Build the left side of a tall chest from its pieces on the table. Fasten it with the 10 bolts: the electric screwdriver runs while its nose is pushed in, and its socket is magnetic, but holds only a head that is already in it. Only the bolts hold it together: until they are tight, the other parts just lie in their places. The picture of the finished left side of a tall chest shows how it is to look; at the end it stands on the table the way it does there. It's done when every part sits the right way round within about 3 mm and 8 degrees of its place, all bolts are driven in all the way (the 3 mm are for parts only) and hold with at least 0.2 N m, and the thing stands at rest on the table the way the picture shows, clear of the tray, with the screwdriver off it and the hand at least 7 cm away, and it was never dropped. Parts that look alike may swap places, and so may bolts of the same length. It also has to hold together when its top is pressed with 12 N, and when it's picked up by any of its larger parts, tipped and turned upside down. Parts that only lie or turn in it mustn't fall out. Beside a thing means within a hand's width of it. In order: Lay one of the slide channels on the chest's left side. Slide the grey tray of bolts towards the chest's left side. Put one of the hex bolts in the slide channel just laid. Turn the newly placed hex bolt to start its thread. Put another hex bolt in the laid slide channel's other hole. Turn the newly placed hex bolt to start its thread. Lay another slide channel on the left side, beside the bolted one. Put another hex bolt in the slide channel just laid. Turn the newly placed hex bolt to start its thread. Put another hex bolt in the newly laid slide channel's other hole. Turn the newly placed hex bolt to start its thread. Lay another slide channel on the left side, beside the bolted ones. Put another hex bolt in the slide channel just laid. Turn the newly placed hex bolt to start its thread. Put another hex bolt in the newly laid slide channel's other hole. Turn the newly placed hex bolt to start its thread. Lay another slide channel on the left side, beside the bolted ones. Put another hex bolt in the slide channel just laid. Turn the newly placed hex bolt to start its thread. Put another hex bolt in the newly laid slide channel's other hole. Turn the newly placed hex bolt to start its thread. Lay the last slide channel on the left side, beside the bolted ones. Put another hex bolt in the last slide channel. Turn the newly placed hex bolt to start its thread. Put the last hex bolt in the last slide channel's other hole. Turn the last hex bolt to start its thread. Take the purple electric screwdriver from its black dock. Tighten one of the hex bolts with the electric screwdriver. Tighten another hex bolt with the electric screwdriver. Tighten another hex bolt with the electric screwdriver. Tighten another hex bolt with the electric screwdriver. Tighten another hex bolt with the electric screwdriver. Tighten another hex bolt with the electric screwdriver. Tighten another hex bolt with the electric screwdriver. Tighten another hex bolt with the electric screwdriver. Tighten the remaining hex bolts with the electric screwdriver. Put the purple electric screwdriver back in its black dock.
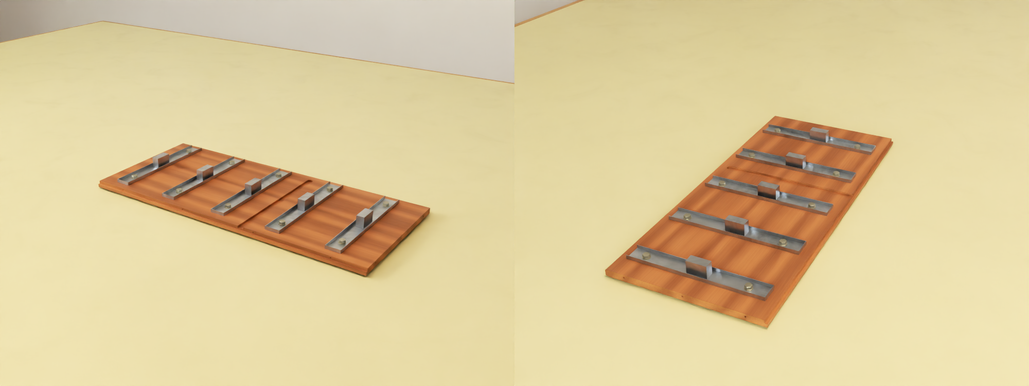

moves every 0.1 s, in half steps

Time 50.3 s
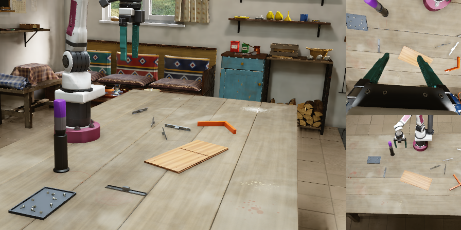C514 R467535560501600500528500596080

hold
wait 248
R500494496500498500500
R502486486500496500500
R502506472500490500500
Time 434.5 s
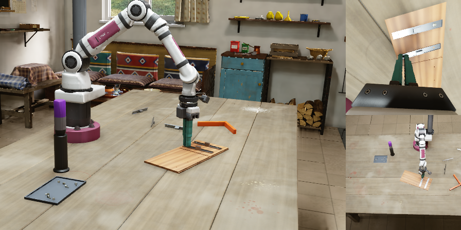C514 R515616599502600499548499412004

R498504501503602501500
R498504501503602501500
R498504501500582500500
R498504501500542500500
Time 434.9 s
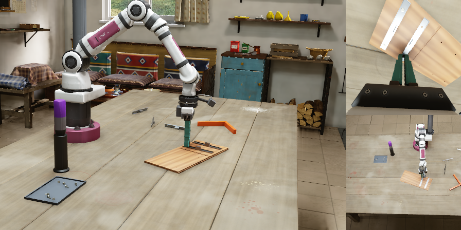C514 R516616599501600500480500402004

hold
hold
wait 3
R500502500
R500498500
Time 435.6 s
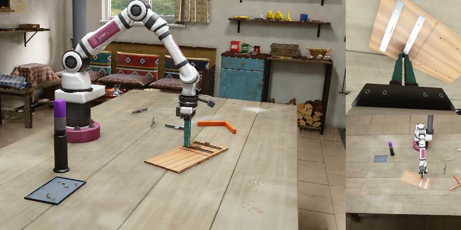C514 R516616599501600500475500403004

hold
hold
hold
hold
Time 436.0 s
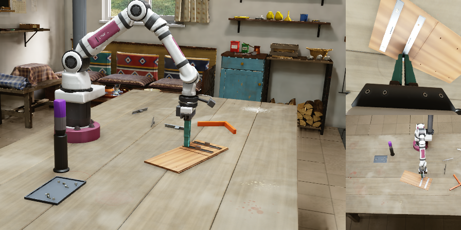C514 R516616599501600500475500403004

hold
hold
hold
hold
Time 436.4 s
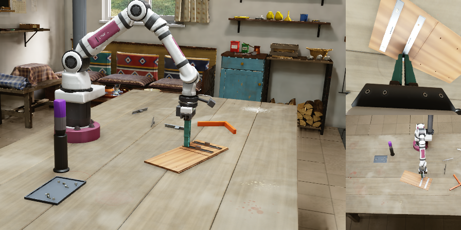C514 R516616599501600500475500403004

hold
hold
hold
hold
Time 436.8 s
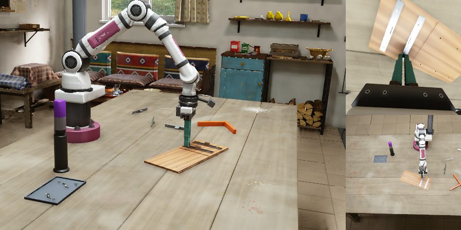C514 R516616599501600500475500403004

hold
hold
hold
hold
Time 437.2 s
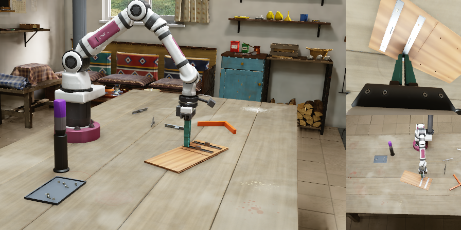C514 R516616599501600500475500403004

hold
hold
hold
hold
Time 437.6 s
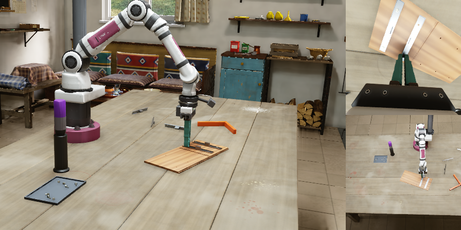C514 R516616599501600500475500403004

hold
hold
hold
hold
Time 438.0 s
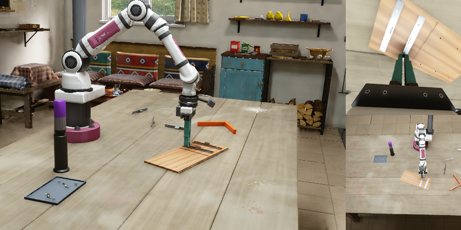C514 R516616599501600500475500403004

hold
hold
hold
hold
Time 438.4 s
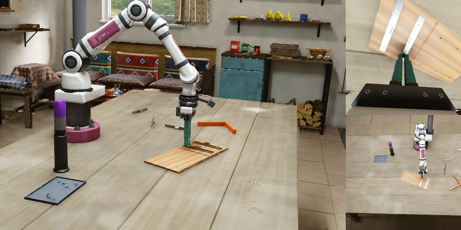C514 R516616599501600500475500403004

hold
hold
hold
hold
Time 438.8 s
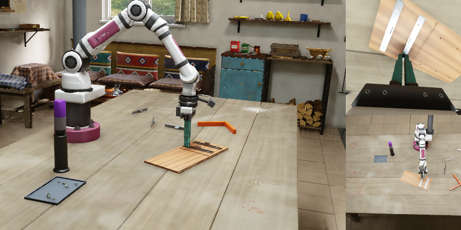C514 R516616599501600500475500403004

hold
hold
hold
hold
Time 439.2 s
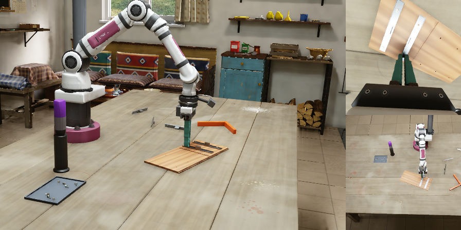C514 R516616599501600500475500403004

hold
hold
hold
hold
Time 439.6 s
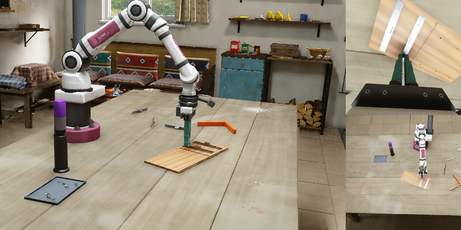C514 R516616599501600500475500403004

hold
hold
hold
hold
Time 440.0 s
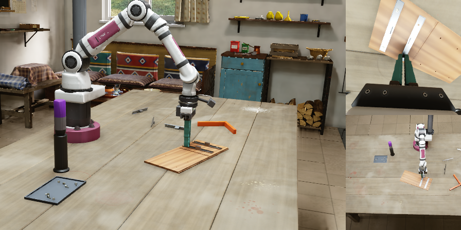C514 R516616599501600500475500403004

hold
hold
hold
hold
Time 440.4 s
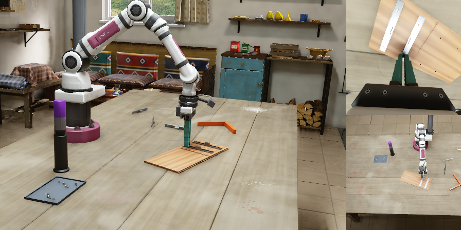C514 R516616599501600500475500403004

hold
hold
hold
hold
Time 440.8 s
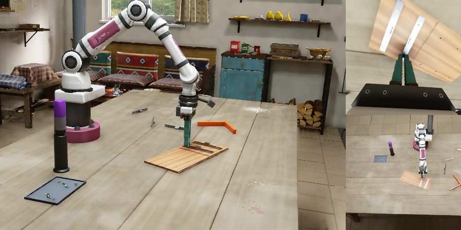C514 R516616599501600500475500403004

hold
hold
hold
hold
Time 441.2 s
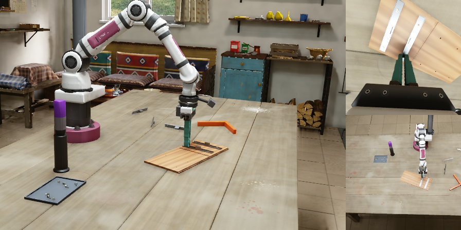C514 R516616599501600500475500403004

hold
hold
hold
hold
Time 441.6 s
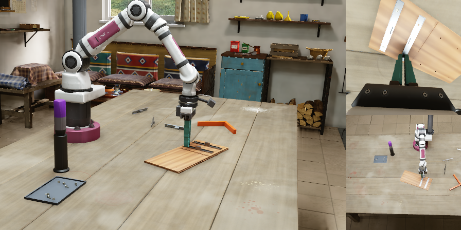C514 R516616599501600500475500403004

hold
hold
hold
hold
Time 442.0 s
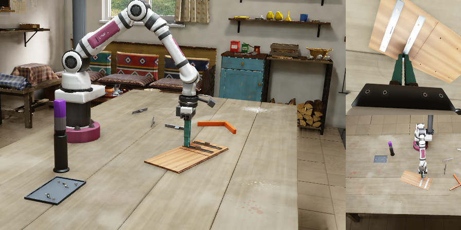C514 R516616599501600500475500403004

hold
hold
hold
hold
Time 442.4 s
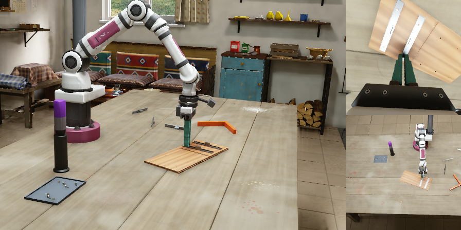C514 R516616599501600500475500403004

hold
hold
hold
hold
